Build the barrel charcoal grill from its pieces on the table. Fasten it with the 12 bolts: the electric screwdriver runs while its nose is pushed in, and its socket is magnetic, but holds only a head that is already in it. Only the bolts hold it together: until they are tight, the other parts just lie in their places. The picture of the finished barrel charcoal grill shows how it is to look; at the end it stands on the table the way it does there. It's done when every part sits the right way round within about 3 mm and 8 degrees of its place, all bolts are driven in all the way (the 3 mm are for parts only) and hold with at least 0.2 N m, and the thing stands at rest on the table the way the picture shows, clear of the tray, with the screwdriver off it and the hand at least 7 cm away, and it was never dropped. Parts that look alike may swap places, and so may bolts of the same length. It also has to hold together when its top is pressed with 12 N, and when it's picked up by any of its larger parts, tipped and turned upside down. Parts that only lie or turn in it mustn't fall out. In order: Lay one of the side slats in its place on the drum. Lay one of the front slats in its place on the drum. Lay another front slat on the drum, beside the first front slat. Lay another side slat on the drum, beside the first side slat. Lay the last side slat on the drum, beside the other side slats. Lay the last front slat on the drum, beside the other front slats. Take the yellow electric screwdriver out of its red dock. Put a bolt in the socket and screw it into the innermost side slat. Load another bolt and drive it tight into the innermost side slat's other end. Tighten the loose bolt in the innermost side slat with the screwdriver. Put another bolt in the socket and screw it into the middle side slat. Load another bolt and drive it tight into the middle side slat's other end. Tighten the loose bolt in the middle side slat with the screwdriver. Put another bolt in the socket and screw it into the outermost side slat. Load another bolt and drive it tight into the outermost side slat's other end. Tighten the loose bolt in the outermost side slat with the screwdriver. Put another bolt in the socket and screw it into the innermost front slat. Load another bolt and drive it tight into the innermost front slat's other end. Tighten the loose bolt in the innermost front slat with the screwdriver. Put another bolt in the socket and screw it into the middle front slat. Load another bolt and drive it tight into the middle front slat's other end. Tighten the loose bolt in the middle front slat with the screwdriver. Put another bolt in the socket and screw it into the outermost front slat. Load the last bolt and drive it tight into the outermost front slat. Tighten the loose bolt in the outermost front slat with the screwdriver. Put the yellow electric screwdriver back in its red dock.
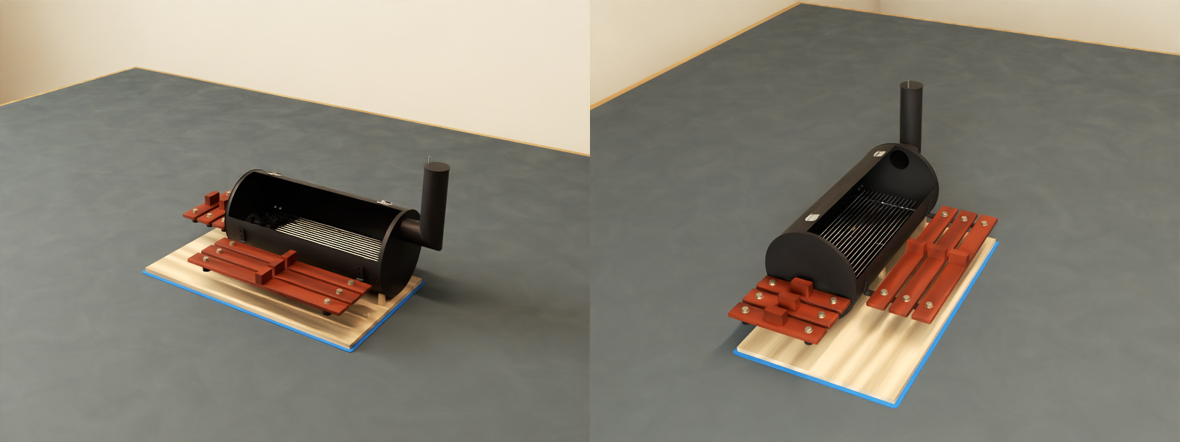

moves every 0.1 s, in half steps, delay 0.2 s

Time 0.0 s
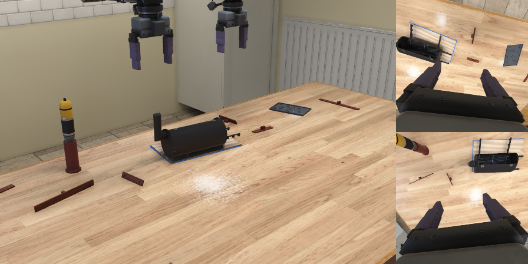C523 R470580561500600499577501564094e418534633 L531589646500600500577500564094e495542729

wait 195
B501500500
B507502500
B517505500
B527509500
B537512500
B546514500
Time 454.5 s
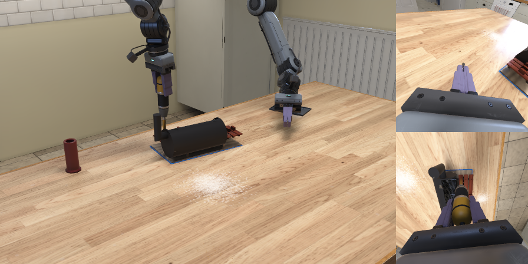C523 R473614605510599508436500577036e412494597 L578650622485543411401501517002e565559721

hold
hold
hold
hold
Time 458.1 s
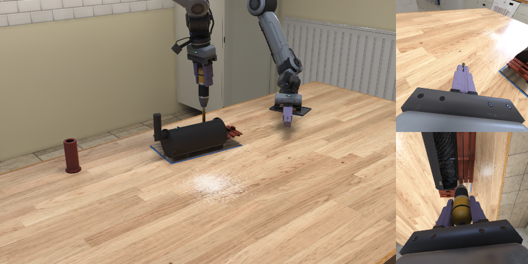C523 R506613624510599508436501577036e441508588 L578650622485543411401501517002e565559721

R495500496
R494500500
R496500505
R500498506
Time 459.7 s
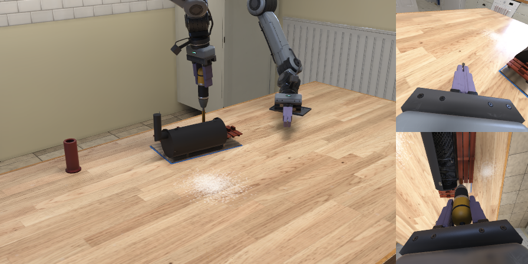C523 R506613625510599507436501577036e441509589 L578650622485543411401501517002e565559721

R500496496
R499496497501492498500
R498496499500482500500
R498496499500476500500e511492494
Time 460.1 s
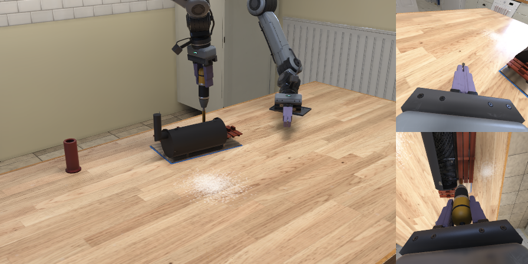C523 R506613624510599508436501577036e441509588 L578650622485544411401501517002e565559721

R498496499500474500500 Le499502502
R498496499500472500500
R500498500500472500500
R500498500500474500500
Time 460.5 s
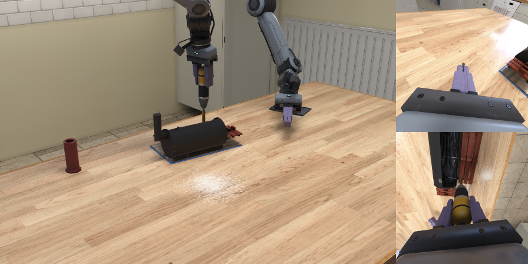C523 R505613624509599510423501563036e443507587 L578650622485543411401501517002e564559721

R499496502498474499500
R500496500500474500500
R500496500500474500500
R498496499500474500500
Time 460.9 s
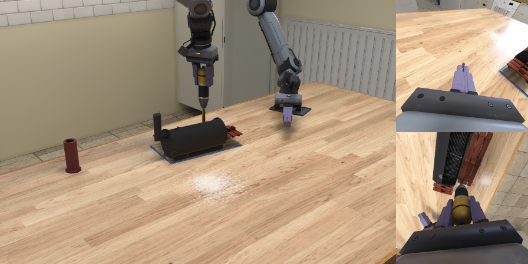C523 R505613624507599511411501546036e445507587 L578650622485543411401501517002e564559721

R498496499500474500500
R500496500500474500500
R500496500500474500500
R501496498500474500500
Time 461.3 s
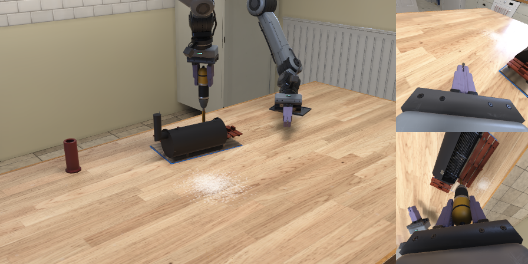C523 R505613624504599512403501525036e447506586 L578650622485543411401501517002e564559721

R499496497500474500500
R498496499500474500500
R500496500500474500500
R500496500500474500500e515492495
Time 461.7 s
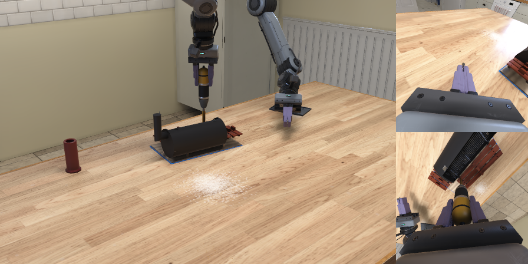C523 R505613624501599513400501507036e449506586 L578650622485544411401501517002e564559721

R500496500500474500500
R500496500500474500500
R500496500500474500500
R501496498500474500500
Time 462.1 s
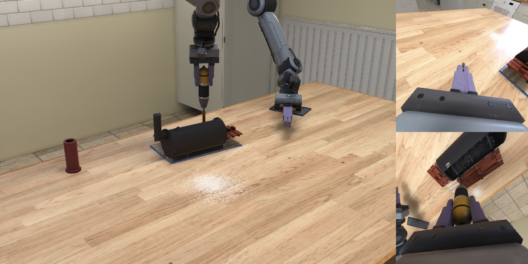C523 R505613624498599513401500484036e452505585 L578650622485544411401501517002e564559721

R501496498500474500500
R498496499501474498500
R498498499501474498500
R501498498500482500500
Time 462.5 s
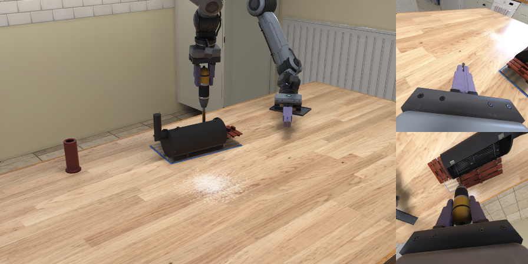C523 R505613624496599512406500467036e454505585 L578650622485544411401501517002e564559722

R501498498500492500500
R500498500
hold
hold
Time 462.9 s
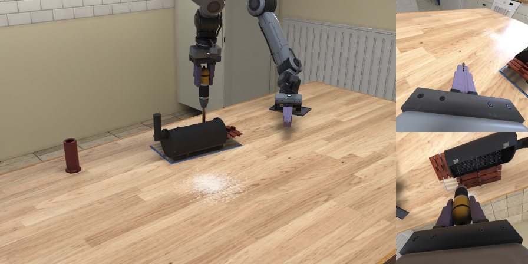C523 R505613623495599512410501457036e455505585 L578650622485543411401501517002e564559721

hold
hold
hold
hold
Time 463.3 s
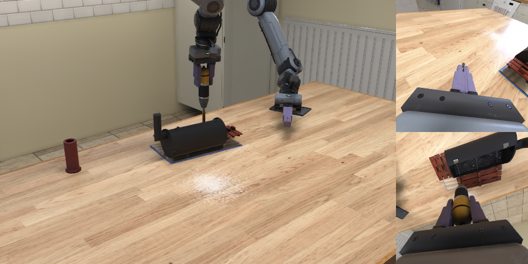C523 R505613623495599512410501457036e455505585 L578650622485543411401501517002e564559721

hold
hold
R500500500
R500502500
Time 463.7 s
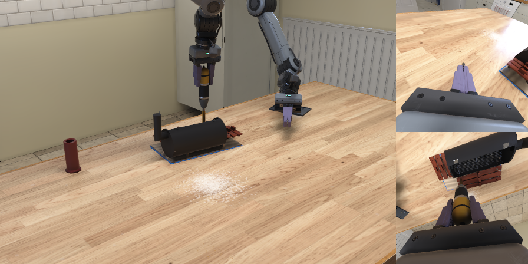C523 R505613623495599512410501457036e455505585 L578650622485543411401501517002e564559722

R500504500
R500506500
hold
R499506502
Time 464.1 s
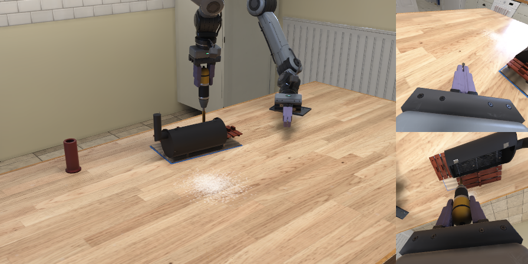C523 R505613623495599512410501457036e455505585 L578650622485543411401501517002e564559721

hold
hold
R500504500
hold
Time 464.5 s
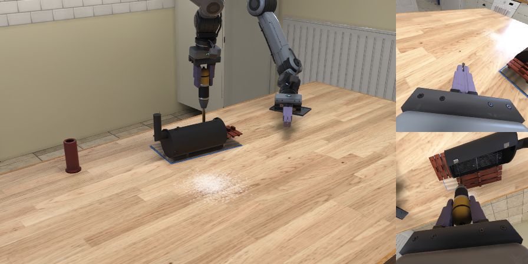C523 R505614624495599512410501457036e456505585 L578650622485543411401501517002e564559721

hold
hold
hold
hold
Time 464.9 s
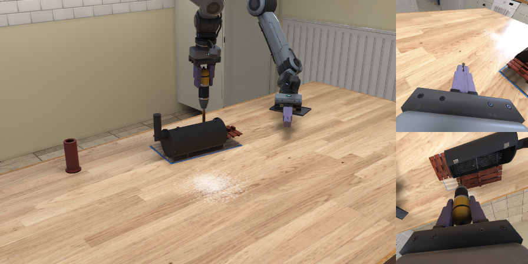C523 R505614623495599512410501457036e456505585 L578650622485543411401501517002e564559721

R500504500
hold
hold
R499506502
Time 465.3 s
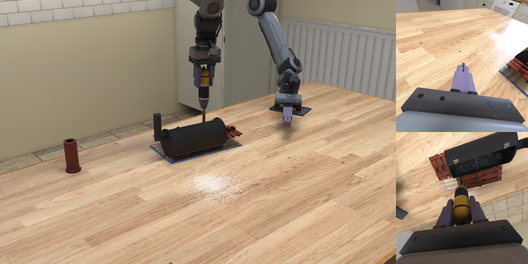C523 R505614623495599512410501457036e456505585 L578650622485543411401501517002e564559721

hold
hold
R500504500
hold
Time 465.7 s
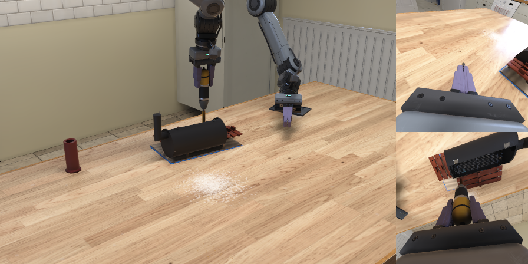C523 R505614624495599512410501457036e456505585 L578650622485543411401501517002e564559721

hold
hold
hold
R500506500
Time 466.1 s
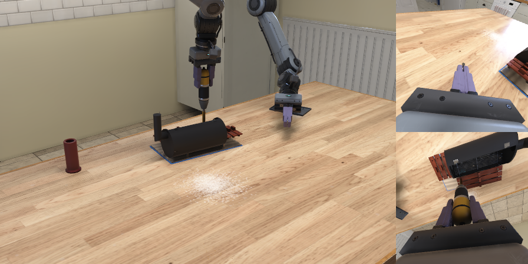C523 R505614623495599512410501456036e456505585 L578650622485543411401501517002e564559721

hold
hold
hold
hold
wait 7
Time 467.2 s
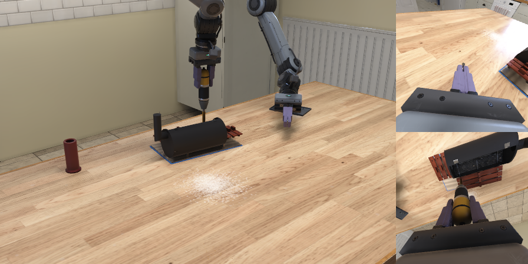C523 R505614623495599512410501457036e456505585 L578650622485543411401501517002e564559721

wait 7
R500502500
R500498500
R500496500
R500496500
R500488500
R500474500e500482494
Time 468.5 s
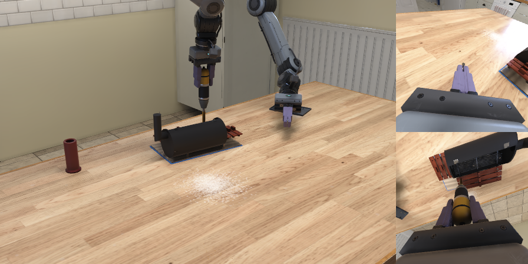C523 R505614623495599512410501457036e455505585 L578650622485543411401501517002e564559722

R502456501 Le503498499
R503442499
R516432498504504501500
R539428498509510504500
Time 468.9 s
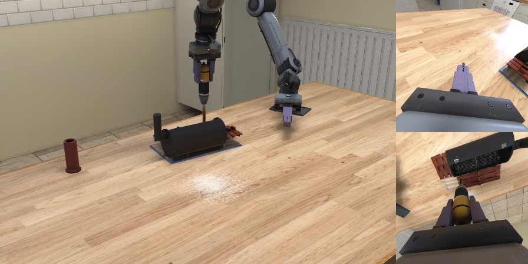C523 R505607624495599512410501457036e455500583 L578650622485543411401501517002e564559721

R566436500513516505500
R591456499515522506500
R603476500515528506500
R608484499511532504500
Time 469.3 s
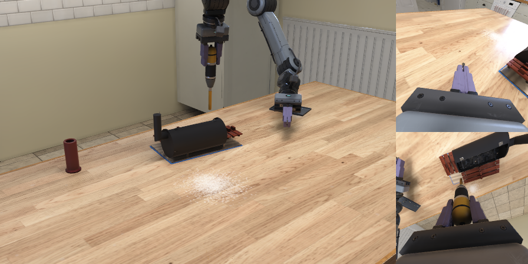C523 R516593624494598520406501466036e463495582 L578650622485543411401501517002e565559721

R608486497508534501500
R607486495503534499500
R606486492496532499500e571498517
R608486493492532499500
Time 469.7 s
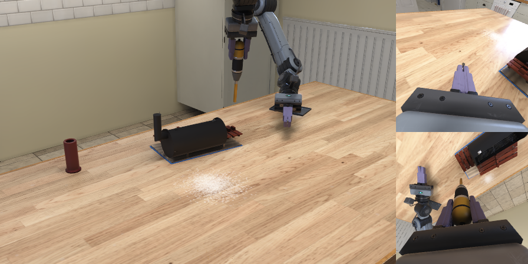C523 R539590624497596529401500490036e479497585 L578650622485543411401501517002e564559721

R609488491487532499500
R609496489485532500500
R597512489482526502500
R572540492484518502500
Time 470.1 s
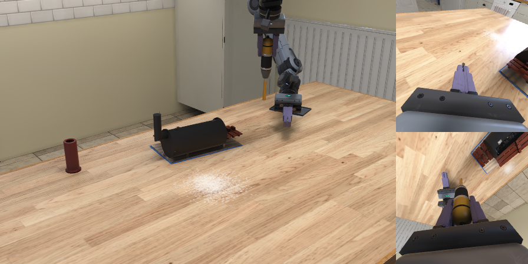C523 R563587622504597522401500514036e497497592 L578650622485543411401501517002e565558721

R545554496488510502500
R519546497496504500500
R503530497
R499518497
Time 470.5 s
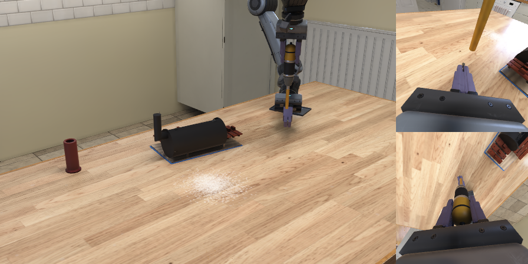C523 R577596621504599512403501526036e509501600 L578650622485544411401501517002e565558721

R500508500
hold
hold
hold
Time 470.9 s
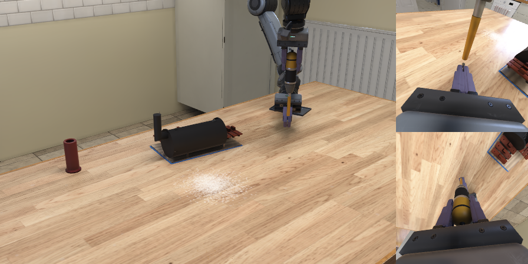C523 R577600621504599512404501526036e509502601 L578650622485543411401501517002e565558721

hold
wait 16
R500504500
R502508501
R501510503
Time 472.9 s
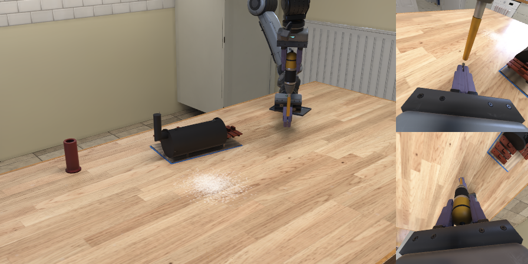C523 R577600621504599512404501526036e509503601 L578650622485543411401501517002e565558721

R501506503
R500504500 L500498500
R501504498
hold
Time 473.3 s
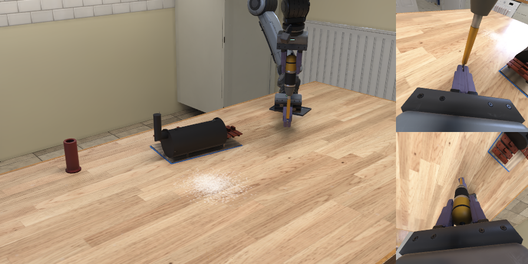C523 R577603621504599512404501526036e510504602 L578650622485543411401501517002e565559721

R500502500
R503500499
hold
R502498501
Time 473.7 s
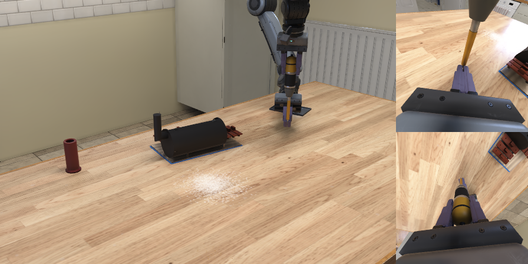C523 R577603621504599512404501526036e510504602 L578650622485543411401501517002e565559721

R499498502
R497498501
R496498499
R498498495
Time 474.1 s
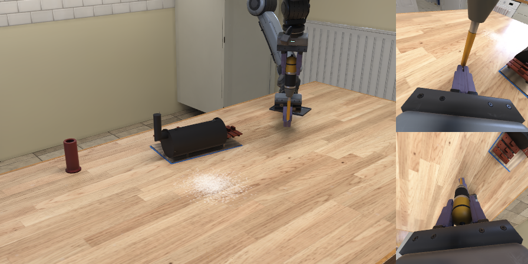C523 R577603622504599512404501526036e510504602 L578650622485543411401501517002e565559721

R502496494
R505496498
R506498502
hold
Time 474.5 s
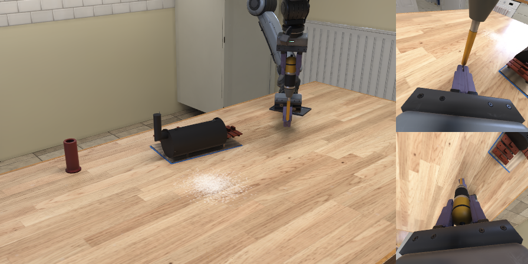C523 R577603621504599512404501526036e510504602 L578650622485543411401501517002e565559721

hold
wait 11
R501496498
R501494498
R500494500
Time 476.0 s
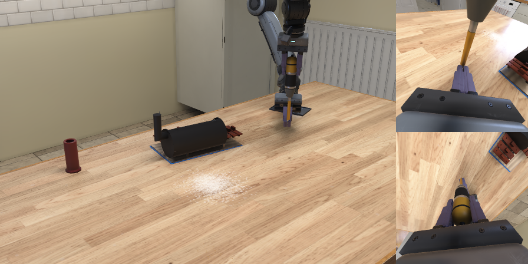C523 R578603621504599512404501526036e510504603 L578650622485543411401501517002e565559721

R497496501
hold
hold
R501500498
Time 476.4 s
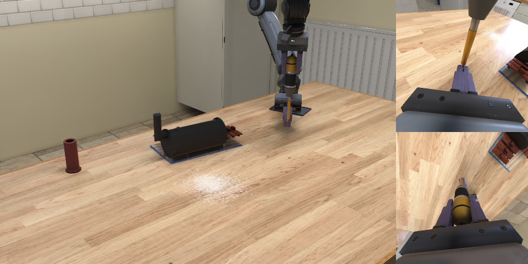C523 R577603621504599512404501526036e510504602 L578650622485543411401501517002e565559721

R500502500
R500502500
R503500499
R504500500
R501498503
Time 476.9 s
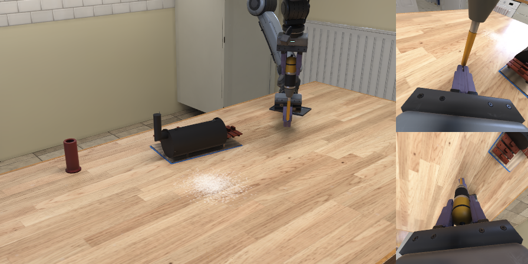C523 R577604621504599512404501526036e510504602 L578650622485544411401501517002e565559721

R497498503
R496498500
R497500497
R500500496
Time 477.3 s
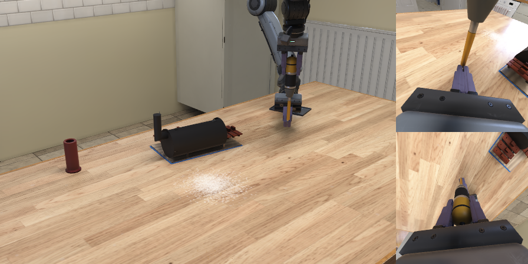C523 R577604622504599512404501526036e510504602 L578650622485544411401501517002e565559721

R502498494
R503498497
R504498501
hold
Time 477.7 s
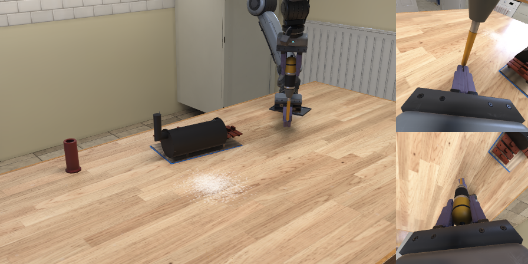C523 R577604621504599512404501526036e510504602 L578650622485544411401501517002e565559721

R502500501
hold
hold
hold
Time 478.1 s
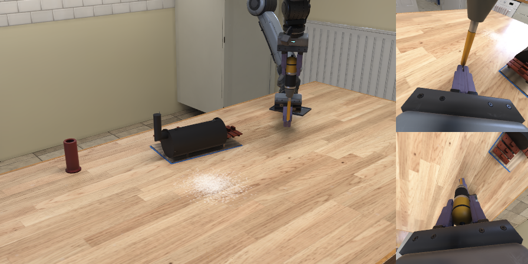C523 R578604621504599512404501526036e510504603 L578650622485544411401501517002e565559721

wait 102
R500496500
R500494500
R499496497
R497498497
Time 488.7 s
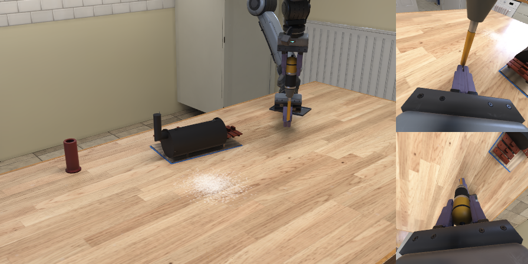C523 R578603621504599512404501526036e510504602 L578650622485543411401501517002e565559721

R497500497e503494499
Le500502500
R501500498
hold
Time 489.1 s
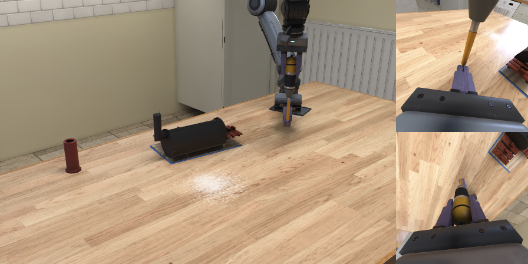C523 R577604621504599513404501526036e510504602 L578650622485543411401501517002e565558721

R501500498
R503500499
R502500501
R499500504
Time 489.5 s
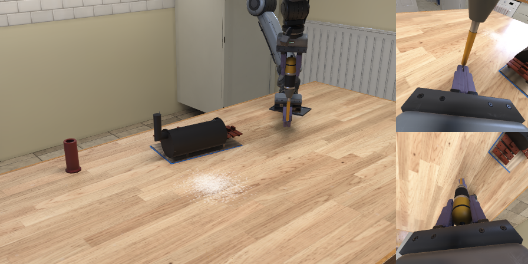C523 R577604621504599513404501526036e510504602 L578650622485544411401501517002e564559721

R497500501
R496500499
R498500495
R500500496499500502500
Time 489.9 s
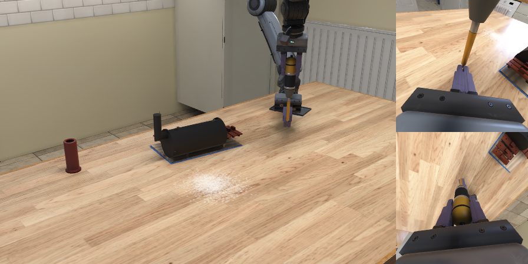C523 R577604621505599512404501526036e510504602 L578650622485544411401501517002e564559721

R503500497
R504500500
hold
hold
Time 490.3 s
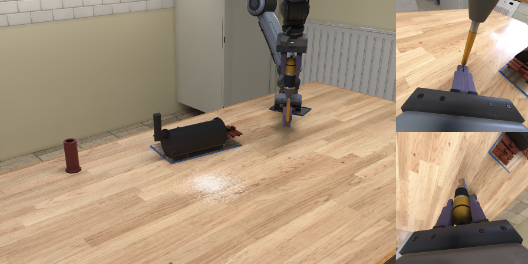C523 R577604621504599513404501526036e510504602 L578650622485544411401501517002e564559721

hold
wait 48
R500500500498506499500
R500500500498516499500
R498500499500522500500
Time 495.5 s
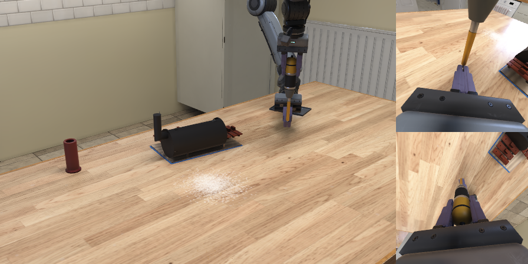C523 R577604621504599512404501527036e510504602 L578650622485544411401501517002e564559721

R500500500500524500500
R500500500500526500500
R502500501499526502500
R500498500499524502500
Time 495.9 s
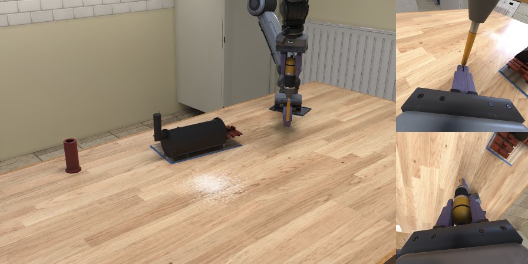C523 R577604621506599511410501543036e508506601 L578650622485544411401501517002e564559721

R500498500500524500500
R501498498500524500500
R501498498501524503500
R503498499501524503500
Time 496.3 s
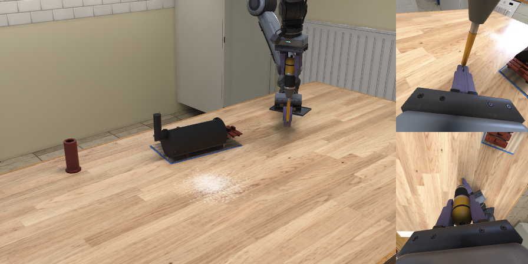C523 R577604621509599510421501561036e506508601 L578650622485543411401501517002e564559721

R500498500499524502500
R500498500500526500500
R500498500500526500500 L501502498
R502498501500524500500e495502496
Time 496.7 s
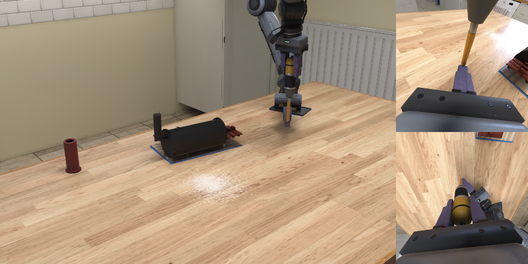C523 R577604621509599508432501573036e505510601 L578650622485543411401501517000e564559722

R501498498500494500500 L502498501e497500503
Re502498501
L501498498
hold
